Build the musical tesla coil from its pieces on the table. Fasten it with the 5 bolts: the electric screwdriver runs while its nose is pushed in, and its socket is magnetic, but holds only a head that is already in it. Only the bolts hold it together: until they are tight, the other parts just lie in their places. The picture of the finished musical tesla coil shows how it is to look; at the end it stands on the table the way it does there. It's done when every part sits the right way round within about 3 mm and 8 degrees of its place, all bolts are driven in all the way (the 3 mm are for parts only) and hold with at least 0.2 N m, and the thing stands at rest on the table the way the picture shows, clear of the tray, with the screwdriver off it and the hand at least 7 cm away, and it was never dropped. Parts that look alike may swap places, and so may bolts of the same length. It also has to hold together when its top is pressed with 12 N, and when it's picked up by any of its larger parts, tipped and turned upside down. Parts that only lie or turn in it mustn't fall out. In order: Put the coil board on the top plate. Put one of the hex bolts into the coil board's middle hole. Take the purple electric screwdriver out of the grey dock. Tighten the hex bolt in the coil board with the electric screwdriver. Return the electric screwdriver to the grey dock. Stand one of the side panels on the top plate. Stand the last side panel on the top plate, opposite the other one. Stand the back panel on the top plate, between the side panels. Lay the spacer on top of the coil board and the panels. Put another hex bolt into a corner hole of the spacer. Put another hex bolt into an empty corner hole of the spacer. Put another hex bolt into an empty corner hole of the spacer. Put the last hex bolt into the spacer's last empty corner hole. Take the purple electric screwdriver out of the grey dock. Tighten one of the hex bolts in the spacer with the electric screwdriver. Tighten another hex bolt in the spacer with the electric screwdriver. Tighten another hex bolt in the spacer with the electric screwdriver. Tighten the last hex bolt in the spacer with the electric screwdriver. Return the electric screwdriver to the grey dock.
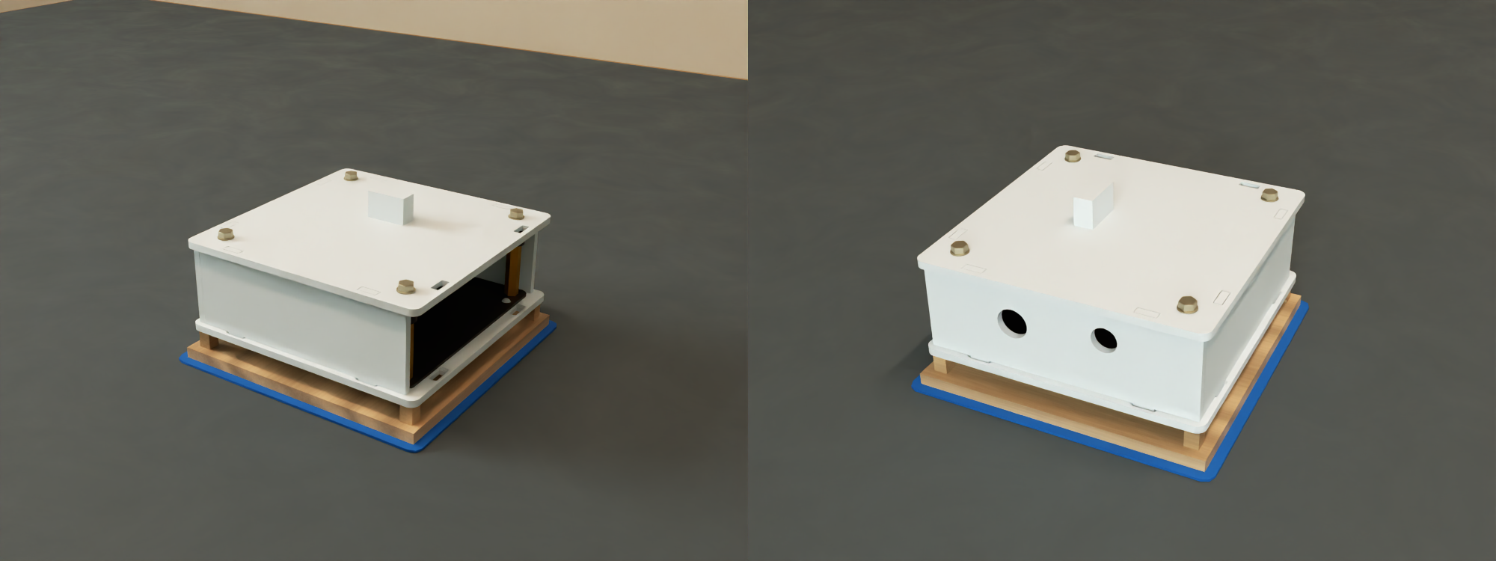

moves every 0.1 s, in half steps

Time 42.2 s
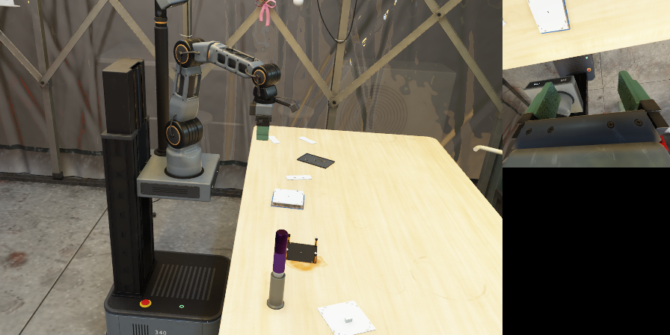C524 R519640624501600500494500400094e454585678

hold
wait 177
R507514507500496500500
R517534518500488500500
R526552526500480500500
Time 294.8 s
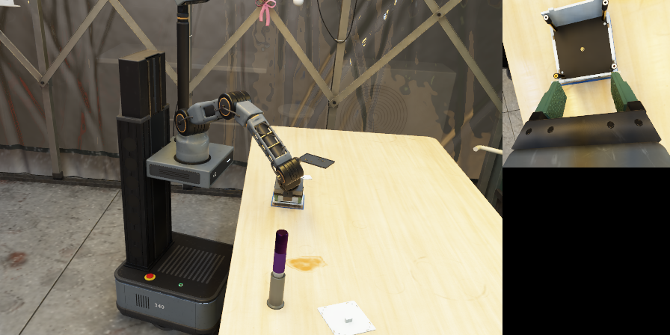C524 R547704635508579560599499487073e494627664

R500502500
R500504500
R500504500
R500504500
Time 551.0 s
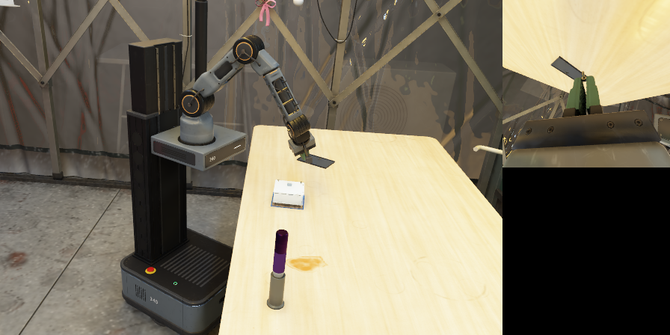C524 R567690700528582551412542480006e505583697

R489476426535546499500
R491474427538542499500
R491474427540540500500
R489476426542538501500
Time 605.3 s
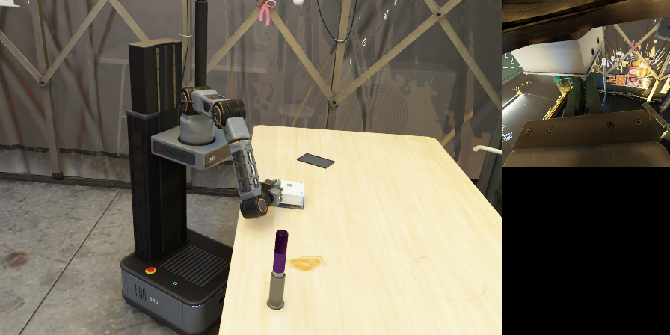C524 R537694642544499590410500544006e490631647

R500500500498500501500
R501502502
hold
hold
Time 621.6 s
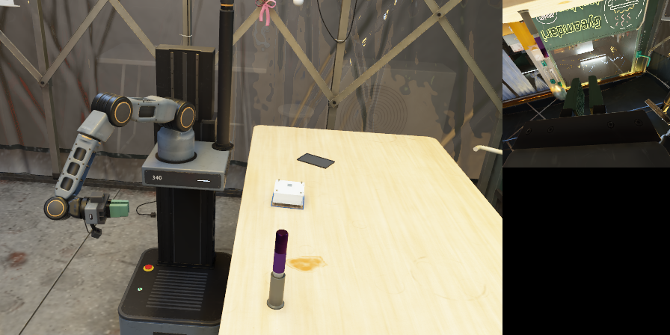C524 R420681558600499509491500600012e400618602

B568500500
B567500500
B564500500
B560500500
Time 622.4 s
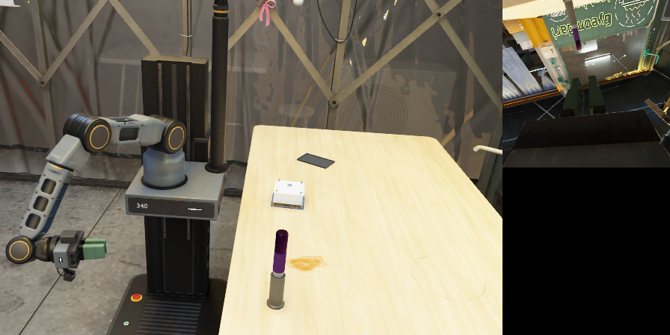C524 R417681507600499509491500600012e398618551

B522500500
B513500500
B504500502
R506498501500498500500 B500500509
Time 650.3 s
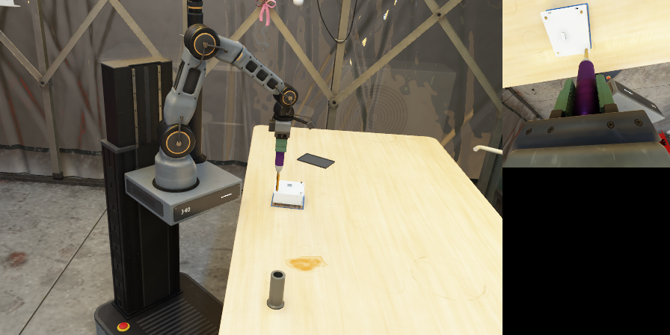C524 R537659641500600500493500400032e468565619

hold
hold
hold
hold
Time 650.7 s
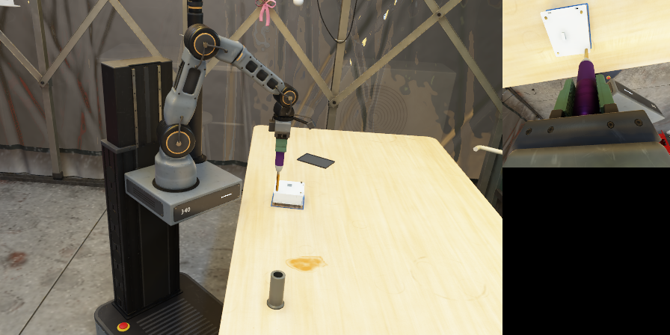C524 R537659641500600500493500400032e468565619

hold
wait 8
R500502500
R500506500
R500508500
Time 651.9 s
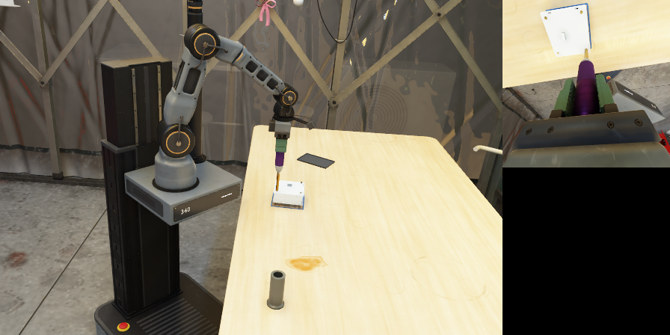C524 R537660641500600500493500400032e469565619

hold
hold
hold
R500506500
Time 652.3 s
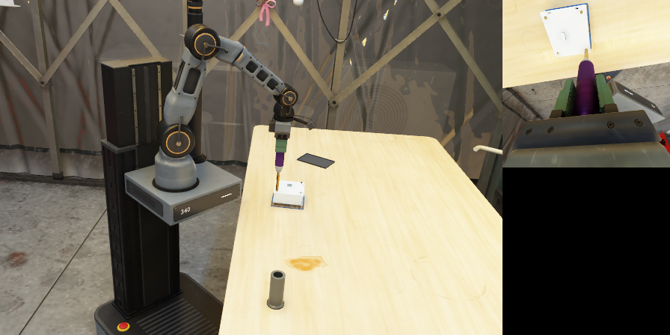C524 R537660641500600500493500400032e469565619

hold
hold
hold
hold
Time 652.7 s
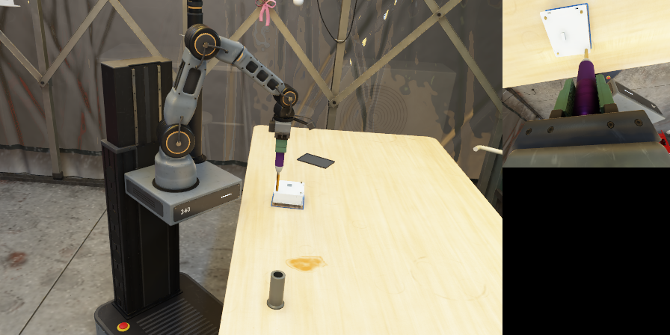C524 R537660641500600500493500400032e469565620

hold
hold
hold
hold
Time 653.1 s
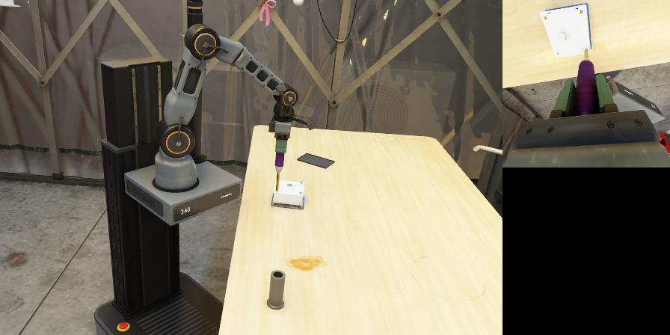C524 R537660641500600500493500400032e469565620

hold
R500506500
hold
R500508500
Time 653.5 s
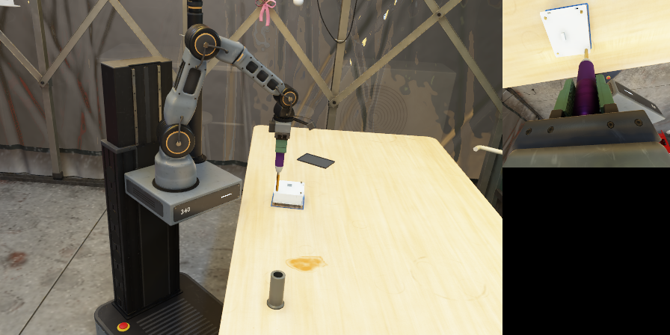C524 R537660641500600500493500400032e469565620

hold
hold
hold
R499508498
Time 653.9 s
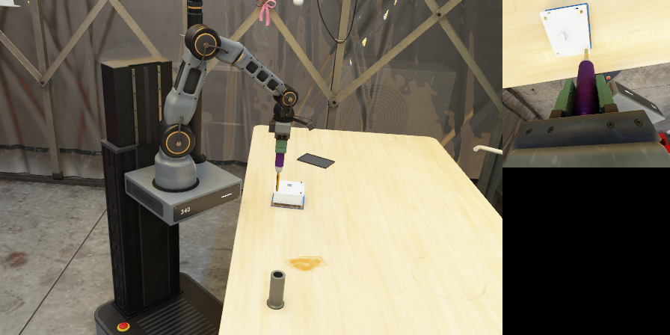C524 R537660641500600500493500400032e469566620

hold
hold
R500506500
hold
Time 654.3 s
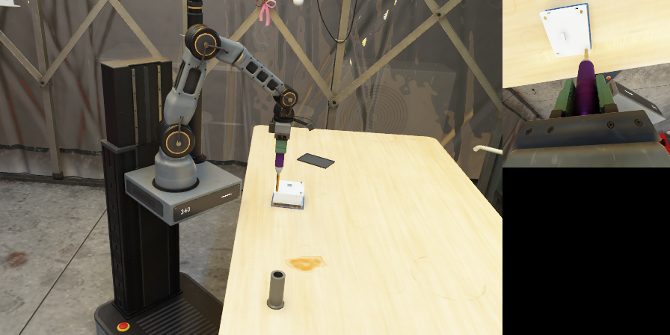C524 R537661641500600500493500400032e469566620

R500508500
hold
hold
hold
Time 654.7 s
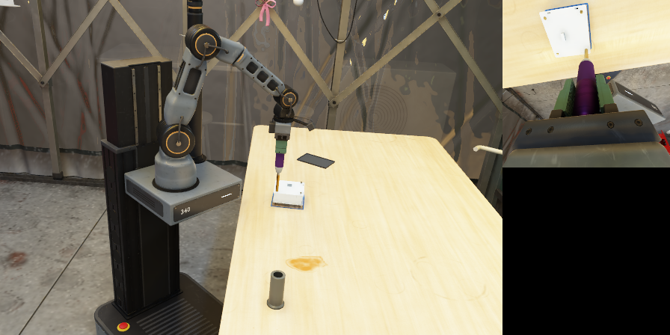C524 R537661641500600500493500400032e469566620

R500508500
hold
hold
R499508498
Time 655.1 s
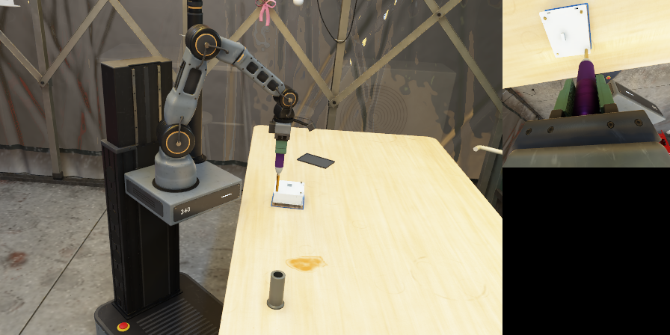C524 R537661641500600500493500400032e469566620

hold
hold
R500508500
hold
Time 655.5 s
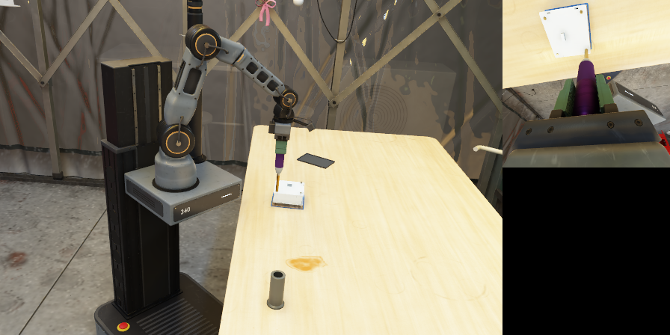C524 R537661641500600501493501400032e469566620

hold
hold
hold
hold
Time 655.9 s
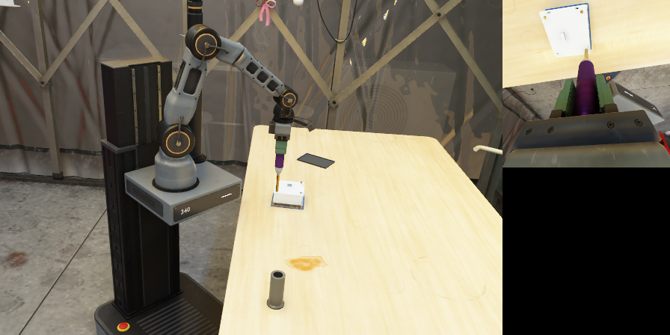C524 R537661641500600501494501400032e469566620

hold
hold
hold
hold
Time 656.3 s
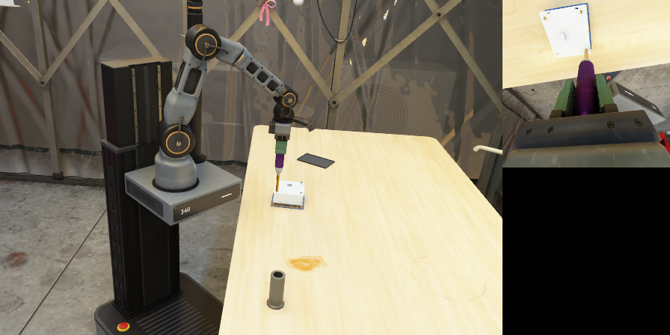C524 R537661641500600500494500400032e469566620

R501506504497500499500
R500502512491500501500
R502502521486500500500
R500504529478500500500
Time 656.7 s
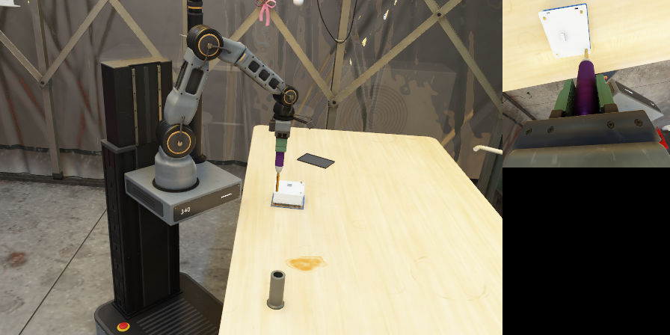C524 R537661645499600492493492401032e471566622

R500508536474500500500
R500512540471500503500
R502514539472500504500
R501516538473500503500
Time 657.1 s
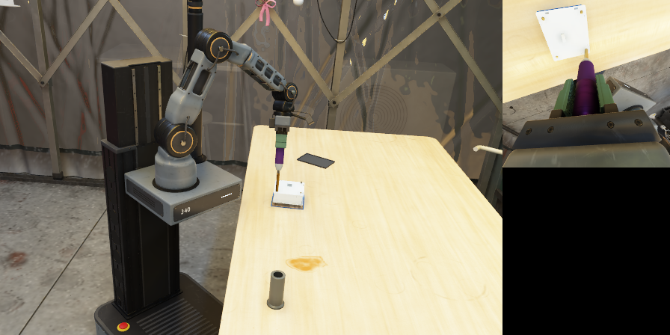C524 R538662654498595470494470405032e476570630

R499516532478500503500
R498514523484500501500
R499508513491500501500
R498502504
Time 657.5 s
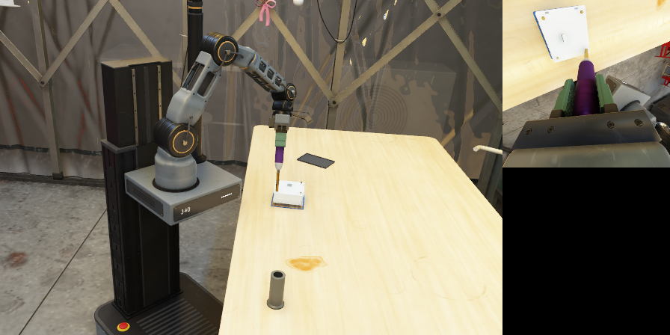C524 R538664658498591459494459409032e481573636

R499496498501500502500
R499490498
R499486498
R500486500
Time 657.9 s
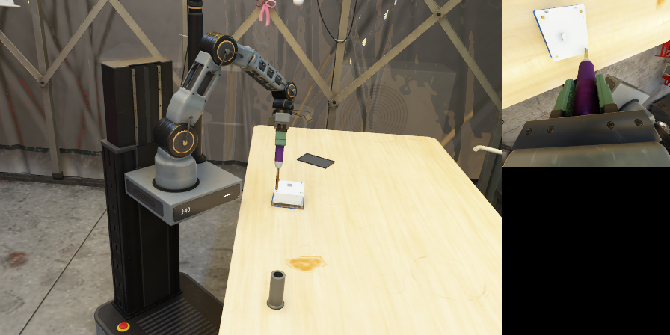C524 R537662658497592460494460409032e480573636

R500490500
hold
hold
hold
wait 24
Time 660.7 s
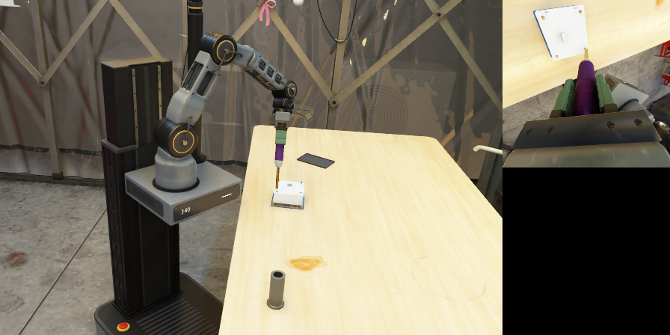C524 R537661658497592460494460409032e480573636

R499494503506500501500
R504486509521500498500
R504482514534500497500
R503480515538500496500
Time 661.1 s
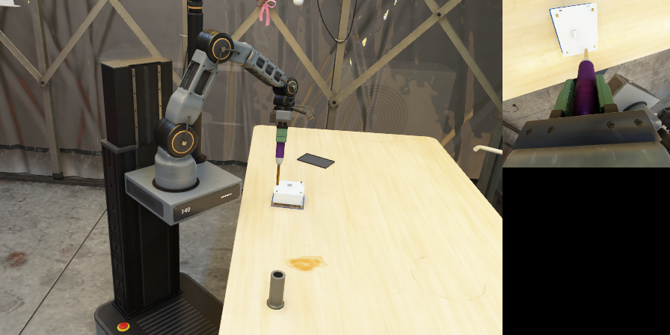C524 R538659660498597477494477403032e477571632

R503482515537500498500
R503488512532500498500
R501496509522500497500
R502500506513500498500
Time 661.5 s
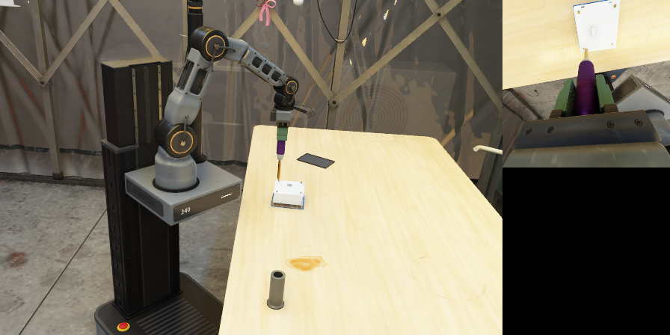C524 R539657663501600498494498400032e473568627

R499502503
hold
R500500500
R500498500502500499500
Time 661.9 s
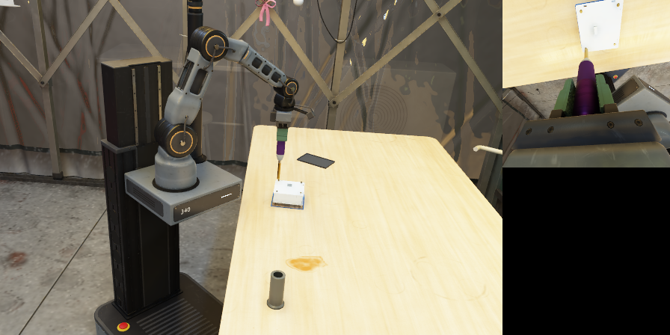C524 R539658663501600500493500400032e474568627

hold
hold
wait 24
R500502500
hold
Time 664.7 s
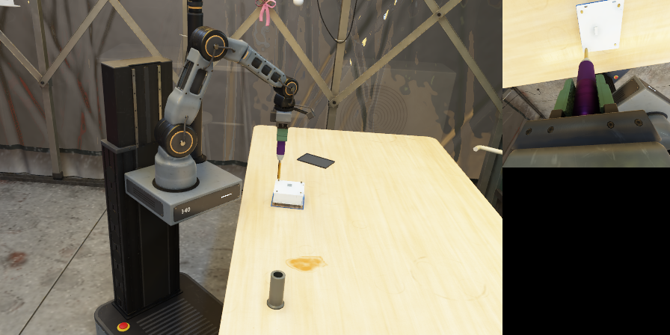C524 R539658663501600500493501400032e473568627

R500504500
hold
R500502500
R500502500
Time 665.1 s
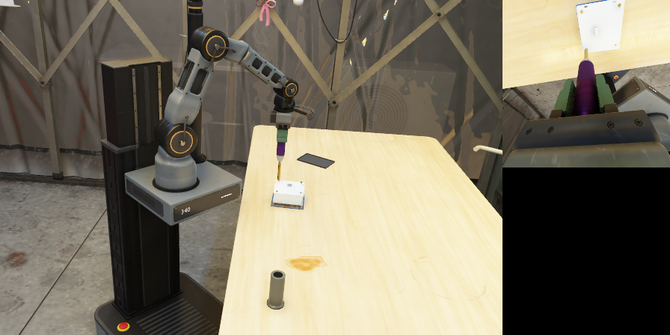C524 R539659663501600500493500400032e474568627

R500502500
R500498500
hold
hold
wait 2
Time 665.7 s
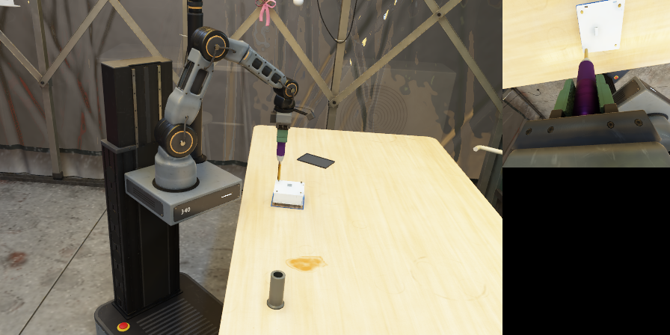C524 R539659663501600500493500400032e474568627

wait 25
R499502498
R499504498
R500508500
hold
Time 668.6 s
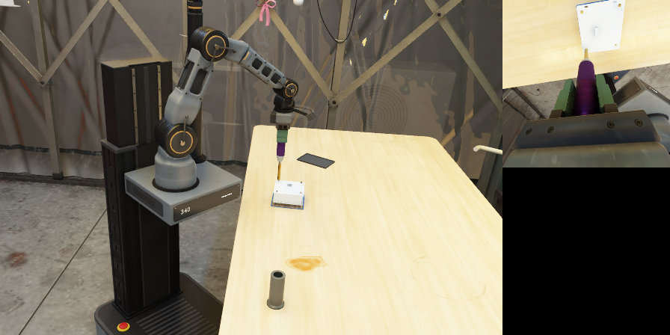C524 R539659663501600501493501400032e474568627

hold
R499504498
hold
R500506500
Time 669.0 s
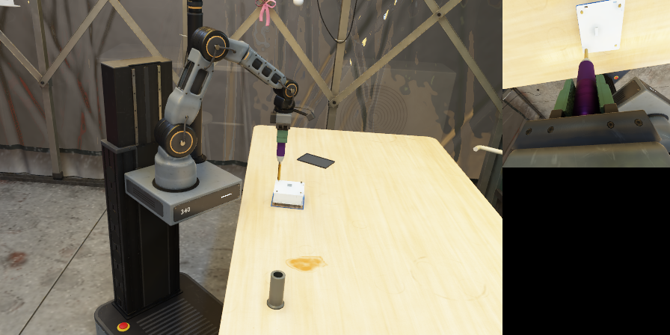C524 R539659663501600500493500400032e474568627

hold
hold
hold
hold
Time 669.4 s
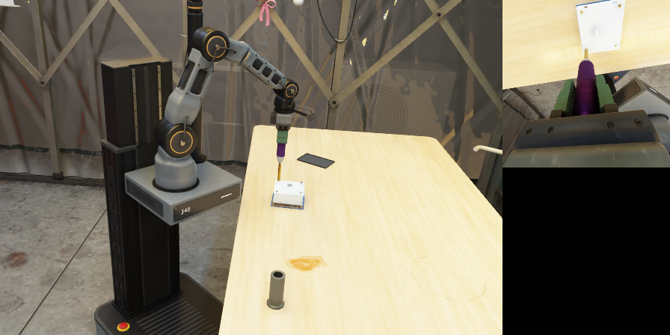C524 R539660663501600500493500400032e474568627

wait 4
R499506498
hold
R500506500
hold
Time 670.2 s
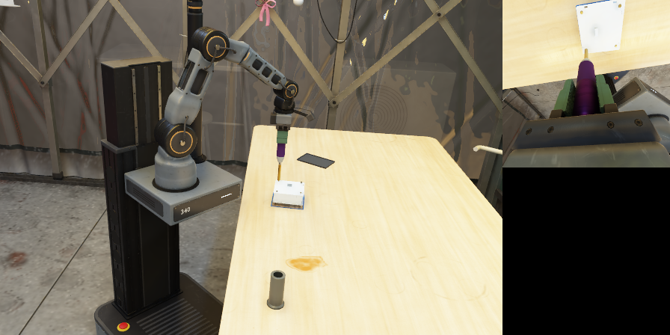C524 R539660663501600500493501400032e474568627

R500508500
hold
hold
hold
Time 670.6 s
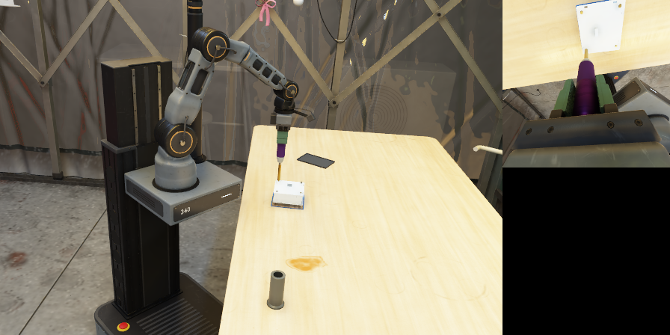C524 R539660663501600500493500400032e475568628

hold
hold
R498508501
hold
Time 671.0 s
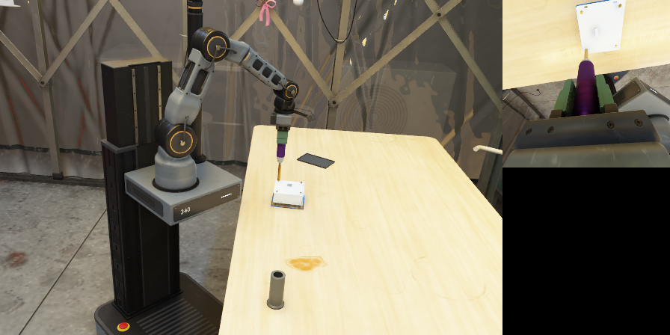C524 R539660663501600500493500400032e475568628

hold
R499506498
R499508498
hold
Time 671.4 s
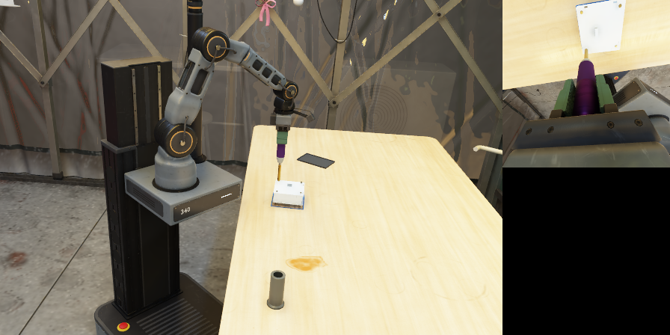C524 R539661663501600500493500400032e475568628

hold
hold
hold
R500508500
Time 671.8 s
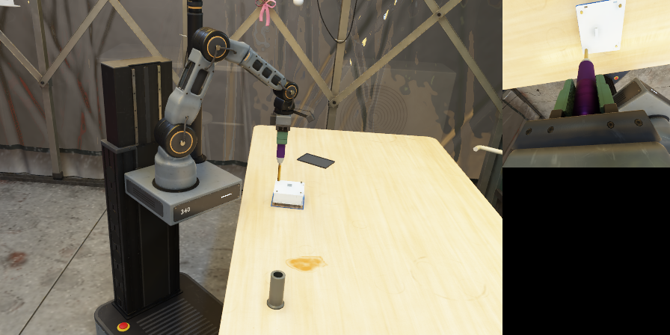C524 R539661663501600500493500400032e475568628

hold
hold
hold
hold
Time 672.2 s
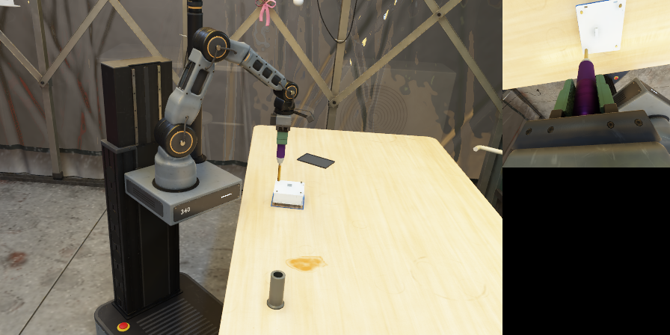C524 R539661663501600500493500400032e475569628

hold
hold
R499508498
hold
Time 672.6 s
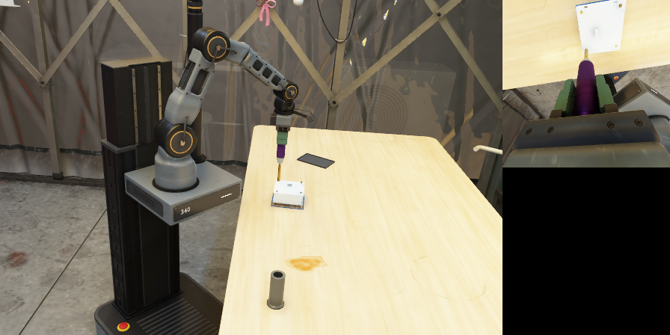C524 R539661663501600500493500400032e475569628

hold
hold
hold
hold
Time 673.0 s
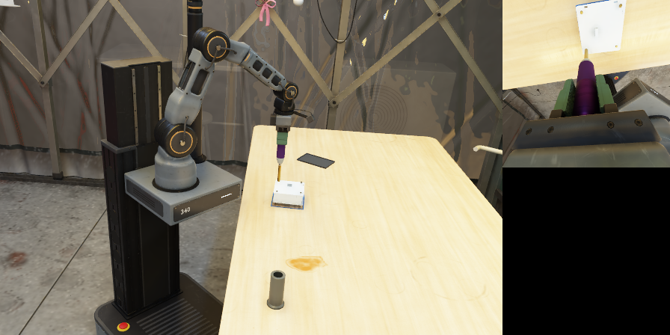C524 R539661663501600501493501400032e475569628

R500508500
hold
hold
hold
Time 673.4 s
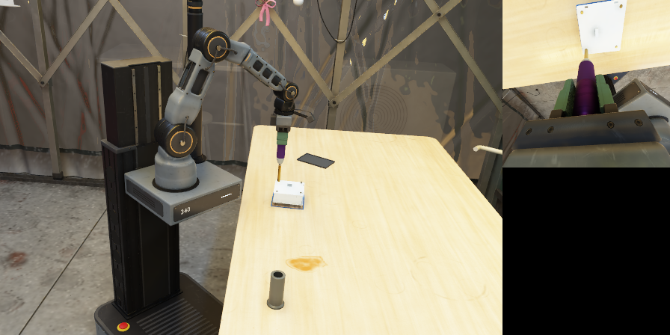C524 R539661663501600500494500400032e475569628

hold
R497508499
hold
hold
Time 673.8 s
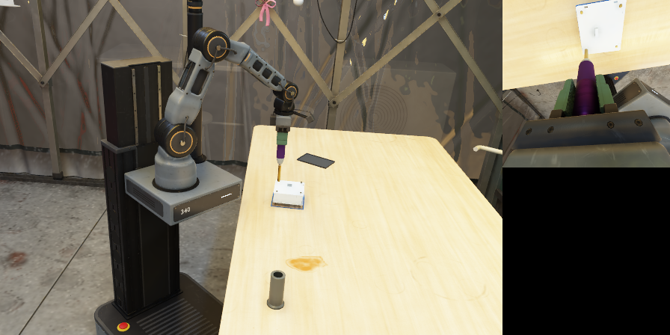C524 R539661663501600500493501400032e475569628

R500508500
hold
hold
hold
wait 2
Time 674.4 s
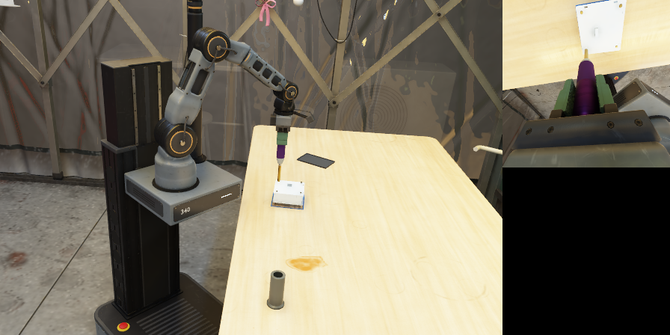C524 R539661663501600500493500400032e475569628

R500504507496500501500
R501502516488500500500
R500504526481500500500
R499508534477500501500
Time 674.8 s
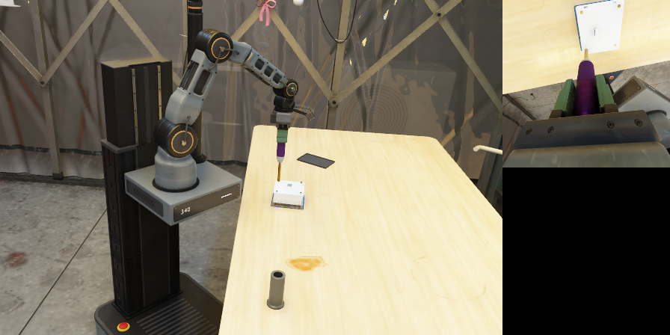C524 R539661668501599489494489401032e477570631

R499510539472500501500
R499514542471500503500
R500516540473500503500
R500516536476500504500
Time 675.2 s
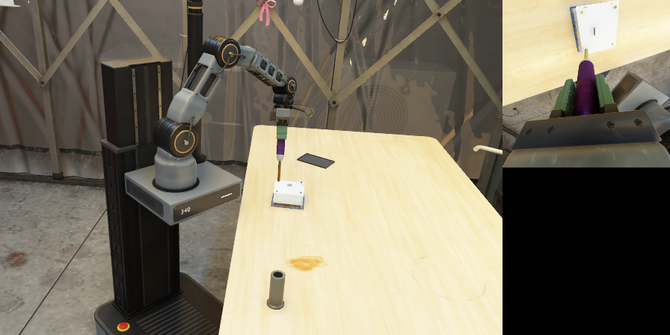C524 R540663677500595468494468406032e482576642

R499516527481500503500
R499512520487500502500
R498504508
R498500501499502503500
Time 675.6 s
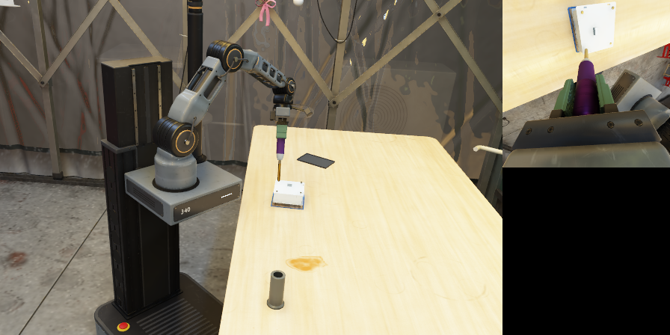C524 R540664680499591459494459409032e485581648

R499494498
R499490498
R499486498
R500486500
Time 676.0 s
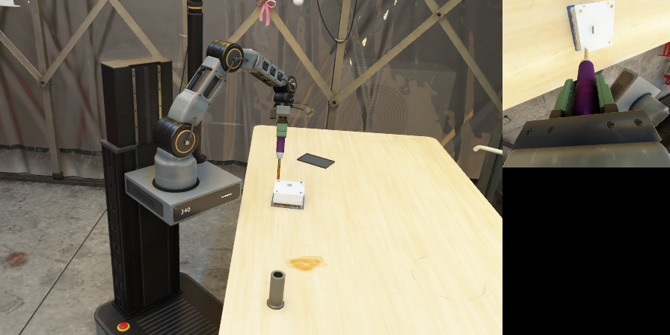C524 R540662680498591460494460409032e485581648

hold
hold
hold
hold
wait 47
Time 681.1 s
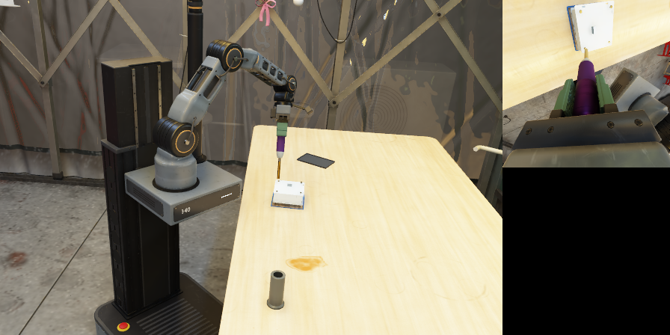C524 R540662680498591460494460409032e485581648

R509492492505504497500
R528482477513514491500
R541474461522524490500
R550472453527530490500
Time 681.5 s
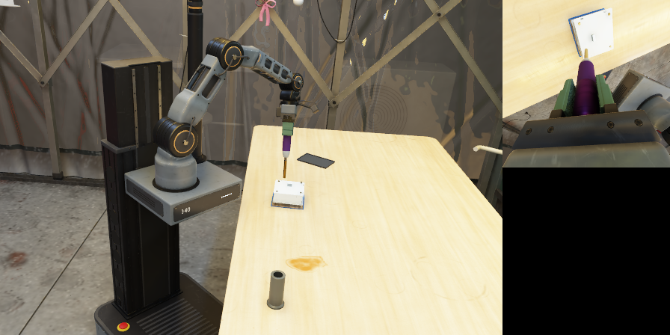C524 R547658674499596472480472406032e485578642

R553474449528530491500
R555482449529526493500
R549492454527520494500
R540500462524514496500
